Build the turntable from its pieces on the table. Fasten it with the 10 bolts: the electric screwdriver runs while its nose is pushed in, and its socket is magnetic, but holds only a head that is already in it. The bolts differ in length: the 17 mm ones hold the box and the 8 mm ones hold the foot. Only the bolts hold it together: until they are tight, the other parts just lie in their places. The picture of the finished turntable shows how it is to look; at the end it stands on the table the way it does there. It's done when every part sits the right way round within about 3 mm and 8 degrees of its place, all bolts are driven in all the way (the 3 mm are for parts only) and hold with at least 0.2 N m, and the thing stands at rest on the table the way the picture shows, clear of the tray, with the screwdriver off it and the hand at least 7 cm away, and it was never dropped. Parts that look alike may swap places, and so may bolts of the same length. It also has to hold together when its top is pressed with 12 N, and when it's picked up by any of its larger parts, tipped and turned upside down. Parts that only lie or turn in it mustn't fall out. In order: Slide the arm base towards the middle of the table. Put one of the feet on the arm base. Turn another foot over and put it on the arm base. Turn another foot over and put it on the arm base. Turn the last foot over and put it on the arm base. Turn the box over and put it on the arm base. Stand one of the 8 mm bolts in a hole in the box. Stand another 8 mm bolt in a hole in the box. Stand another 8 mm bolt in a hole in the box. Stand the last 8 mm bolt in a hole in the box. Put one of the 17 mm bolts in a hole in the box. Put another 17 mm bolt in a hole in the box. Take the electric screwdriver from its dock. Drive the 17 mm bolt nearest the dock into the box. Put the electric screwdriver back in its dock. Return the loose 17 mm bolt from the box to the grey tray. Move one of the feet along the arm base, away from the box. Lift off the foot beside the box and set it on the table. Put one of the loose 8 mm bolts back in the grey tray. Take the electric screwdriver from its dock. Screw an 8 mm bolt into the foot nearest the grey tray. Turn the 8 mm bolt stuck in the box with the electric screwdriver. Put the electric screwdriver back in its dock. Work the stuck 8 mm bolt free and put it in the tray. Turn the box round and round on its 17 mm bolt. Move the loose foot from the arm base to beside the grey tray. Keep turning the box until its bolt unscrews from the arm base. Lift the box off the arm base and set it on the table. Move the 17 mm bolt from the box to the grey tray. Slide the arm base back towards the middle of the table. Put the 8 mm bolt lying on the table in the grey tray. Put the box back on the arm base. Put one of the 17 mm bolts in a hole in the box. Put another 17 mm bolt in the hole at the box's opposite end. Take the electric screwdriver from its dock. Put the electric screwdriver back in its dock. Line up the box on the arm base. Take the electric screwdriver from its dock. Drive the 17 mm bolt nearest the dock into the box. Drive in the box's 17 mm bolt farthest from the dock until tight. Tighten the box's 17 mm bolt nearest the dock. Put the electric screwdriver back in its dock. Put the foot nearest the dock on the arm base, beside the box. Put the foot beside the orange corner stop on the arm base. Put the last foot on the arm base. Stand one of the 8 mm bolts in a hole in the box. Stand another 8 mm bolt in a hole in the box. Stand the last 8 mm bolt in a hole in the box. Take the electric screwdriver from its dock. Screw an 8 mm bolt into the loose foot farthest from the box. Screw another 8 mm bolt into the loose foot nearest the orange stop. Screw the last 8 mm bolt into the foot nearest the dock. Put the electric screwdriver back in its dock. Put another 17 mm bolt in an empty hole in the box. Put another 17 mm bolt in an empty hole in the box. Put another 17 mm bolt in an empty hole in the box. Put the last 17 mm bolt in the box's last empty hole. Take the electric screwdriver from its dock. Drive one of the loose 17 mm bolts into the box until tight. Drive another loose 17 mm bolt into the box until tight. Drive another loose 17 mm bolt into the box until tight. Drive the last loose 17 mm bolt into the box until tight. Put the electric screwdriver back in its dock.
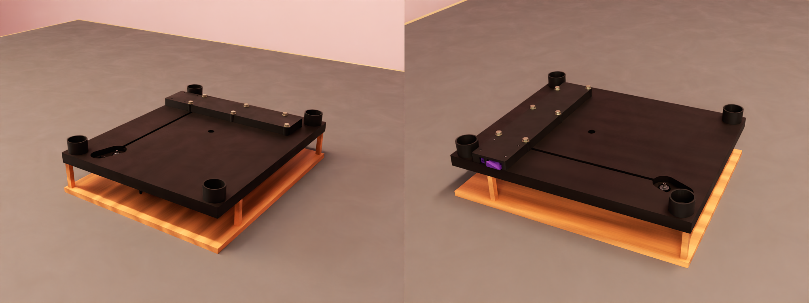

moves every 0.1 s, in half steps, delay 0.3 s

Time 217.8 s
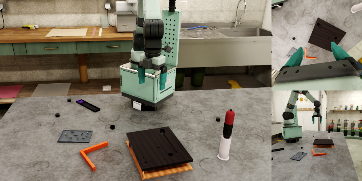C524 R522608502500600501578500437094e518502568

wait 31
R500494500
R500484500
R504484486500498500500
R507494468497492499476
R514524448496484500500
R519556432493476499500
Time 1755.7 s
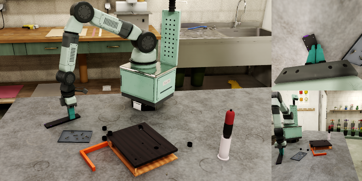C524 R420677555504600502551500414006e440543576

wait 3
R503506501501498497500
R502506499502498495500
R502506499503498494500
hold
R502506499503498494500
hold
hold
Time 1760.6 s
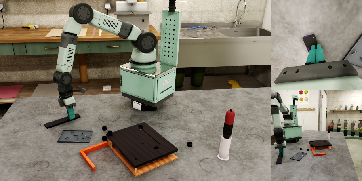C524 R420677555509599506552500414006e439545577

hold
hold
hold
hold
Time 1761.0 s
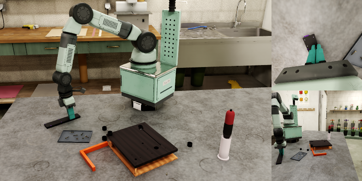C524 R420677555510599506551500414006e438545577

hold
hold
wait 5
R502508499502498495500
R502508499503498494500
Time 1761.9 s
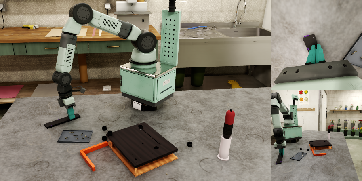C524 R420677555511599506551500414006e438545577

hold
hold
hold
hold
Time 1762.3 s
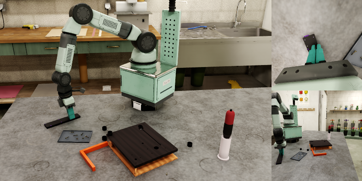C524 R420677555512599507551500414006e438546577

hold
hold
hold
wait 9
R502508499500500496500
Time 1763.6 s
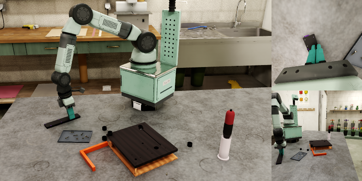C524 R420677555512599508552500414006e438546577

R502508499502500495500e490514510
R502508499502500492500
hold
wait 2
R502508499503500496500
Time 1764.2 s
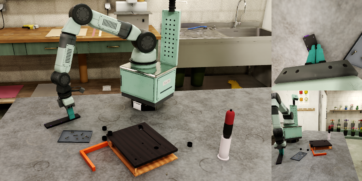C524 R420677555514599508551500414006e437547579

hold
hold
hold
hold
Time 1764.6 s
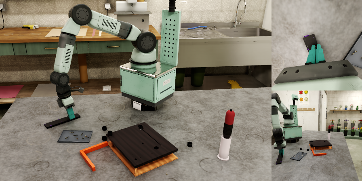C524 R420677555515599509551500414006e437547579

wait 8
R502508499502498495500
R502508499503498494500
hold
hold
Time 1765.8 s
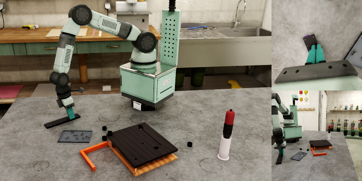C524 R420677555515598509551500414006e437547579

R502508499502500495500
hold
hold
hold
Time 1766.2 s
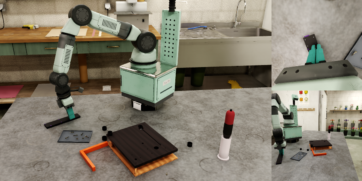C524 R420677555516598510552500414006e437548579

hold
hold
hold
hold
hold
